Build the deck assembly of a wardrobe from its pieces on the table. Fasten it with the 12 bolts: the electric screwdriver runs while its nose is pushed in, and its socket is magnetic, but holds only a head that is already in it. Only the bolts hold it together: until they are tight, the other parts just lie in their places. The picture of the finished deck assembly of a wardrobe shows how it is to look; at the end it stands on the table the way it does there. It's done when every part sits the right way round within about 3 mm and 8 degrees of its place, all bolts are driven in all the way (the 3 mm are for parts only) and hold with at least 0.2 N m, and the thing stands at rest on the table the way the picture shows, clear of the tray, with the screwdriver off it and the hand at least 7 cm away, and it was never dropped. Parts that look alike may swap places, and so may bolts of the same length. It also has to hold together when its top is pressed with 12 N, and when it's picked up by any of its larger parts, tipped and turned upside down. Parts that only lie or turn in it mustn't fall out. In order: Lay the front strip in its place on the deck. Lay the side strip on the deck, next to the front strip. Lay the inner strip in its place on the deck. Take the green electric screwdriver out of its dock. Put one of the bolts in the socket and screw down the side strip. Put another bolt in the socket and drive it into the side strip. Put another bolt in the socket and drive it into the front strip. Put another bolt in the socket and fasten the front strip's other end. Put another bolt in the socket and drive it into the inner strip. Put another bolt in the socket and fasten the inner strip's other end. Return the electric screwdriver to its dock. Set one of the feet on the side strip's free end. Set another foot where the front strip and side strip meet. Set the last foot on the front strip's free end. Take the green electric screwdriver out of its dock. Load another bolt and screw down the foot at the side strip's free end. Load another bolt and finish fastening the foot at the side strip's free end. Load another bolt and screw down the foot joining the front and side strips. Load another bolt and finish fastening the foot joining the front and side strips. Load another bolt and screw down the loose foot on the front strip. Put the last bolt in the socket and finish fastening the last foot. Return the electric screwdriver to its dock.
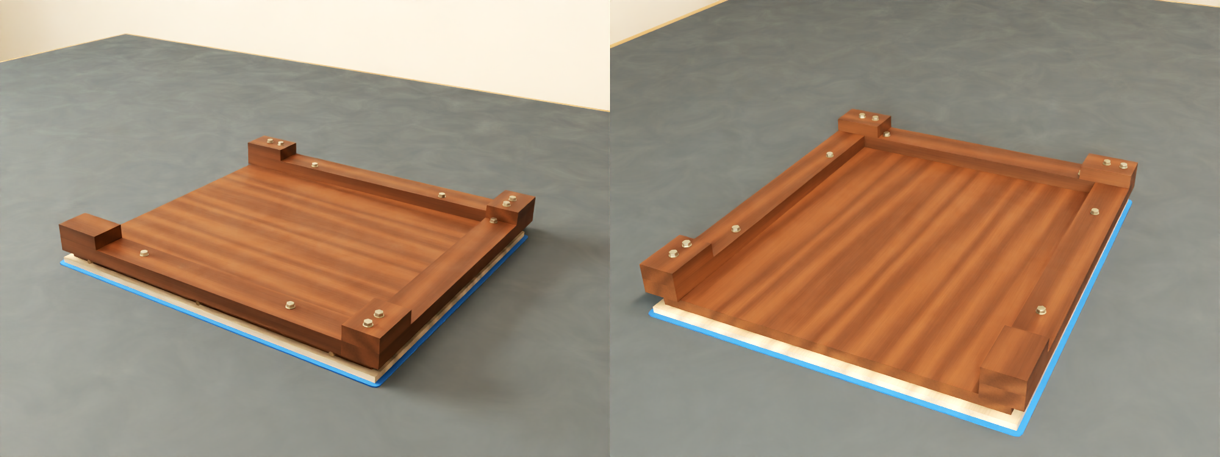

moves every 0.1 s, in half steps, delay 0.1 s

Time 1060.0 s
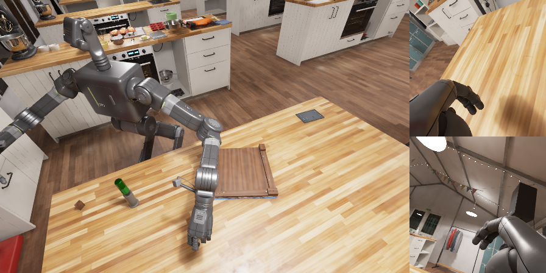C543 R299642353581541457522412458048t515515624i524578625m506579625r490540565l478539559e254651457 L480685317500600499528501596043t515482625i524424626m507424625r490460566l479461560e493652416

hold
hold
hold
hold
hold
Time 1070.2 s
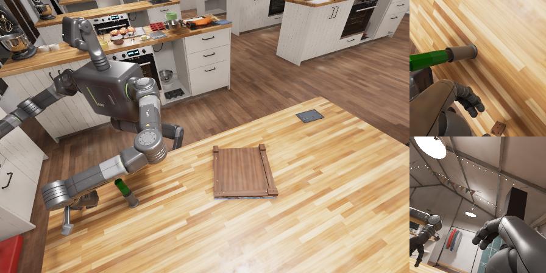C543 R270646378581540457521412457048t515515624i524578625m506579625r490540565l478539559e247646479 L364678343432572514433446450033t515477625i524429625m507430625r490460566l479461560e445623367

L467506518482530476500
L466506522480530476500
L464506525482530476500
L463506527482532476500
L464506525482532476500
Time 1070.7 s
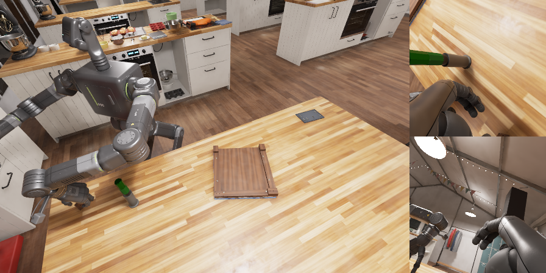C543 R270646378581540457521412457048t515515624i524578625m506579625r490540565l478539559e247646479 L356680348451585517414455477033t515477625i524429625m507430625r490460566l479461560e430619365

L464508525482532476500
L465508524482530476500
L464506525482530476500
L463508527482530476500
L464508530482530476500
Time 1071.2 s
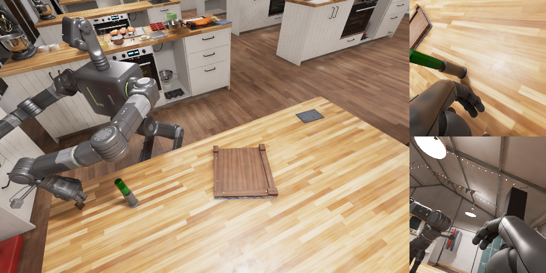C543 R270646378581540457521412457048t515515624i524578625m506579625r490540565l478539559e247646479 L347683354473595514404472506033t515477625i524429625m507430625r490460566l479461560e412616366

L465508528484530477500
L467508529484530477500
L468510527484530477500
L470508526485526480500
L477506520487520485500e452512522
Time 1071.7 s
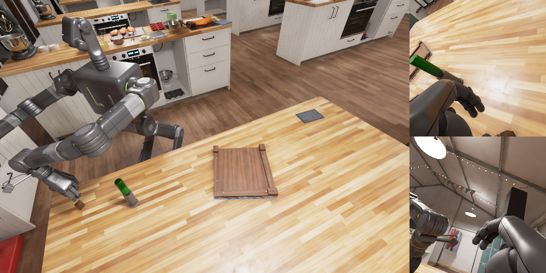C543 R270646378581540457521412457048t515515624i524578625m506579625r490540565l478539559e246646479 L339686361494600505406493533033t515477625i524429625m507430625r490460566l479461560e395616371

L485502513492514490500
L495502506
hold
hold
hold
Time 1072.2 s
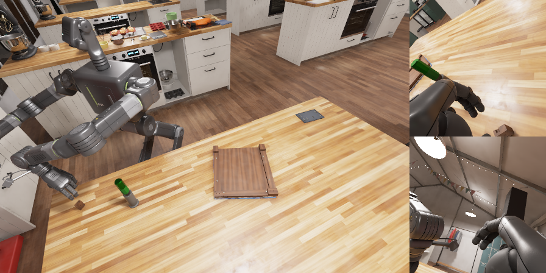C543 R270646378581540457521412457048t515515624i524578625m506579625r490540565l478539559e247646479 L337687363501600500409501541033t515477625i524429625m507430625r490460566l479461560e388617374

hold
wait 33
L504508500
L504520500
L504542500499502502500
L502558501
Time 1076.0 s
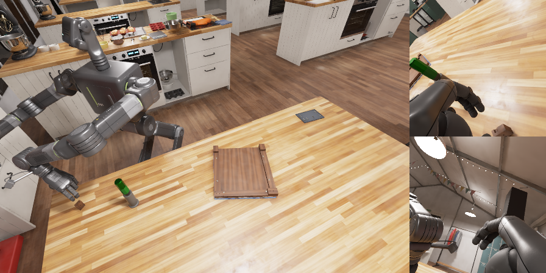C543 R270646378581540457521412457048t515515624i524578625m506579625r490540565l478539559e247646479 L337689362501600500409501540033t515477625i524429625m507430625r490460566l479461560e388618374

L499564502
L499558502
L501548503
L502540501
L502528501
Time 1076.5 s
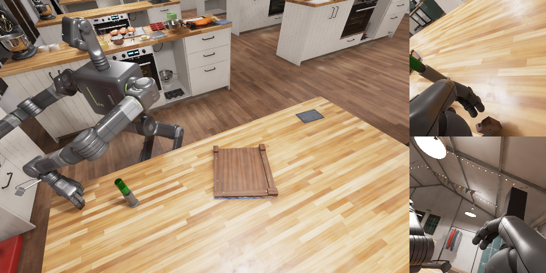C543 R270646378581540457521412457048t515515624i524578625m506579625r490540565l478539559e247646479 L337703362500600500409500541033t515477625i524429625m507430625r490460566l479461560e386626376

L502516501
hold
L502500501t500498500i500501500m500501500
Lt500494500i500504500m500505500
hold
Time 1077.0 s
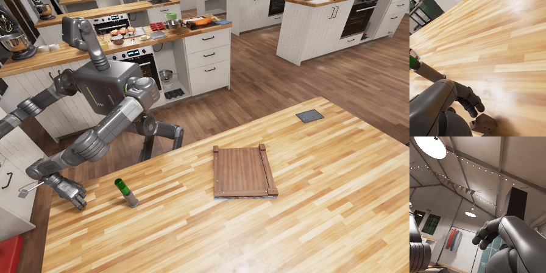C543 R270646378581540457521412457048t515515624i524578625m506579625r490540565l478539559e247646479 L336707362500600500409500541031t515476625i524430625m507430625r490460566l479461560e385629377

Lt500495500i500504500m500505500
Lt500495500i500504500m500505500
Lt500496500i500504500m500505500
Lt500496500i500504500m500505500
Lt499495500i500504500m500505500
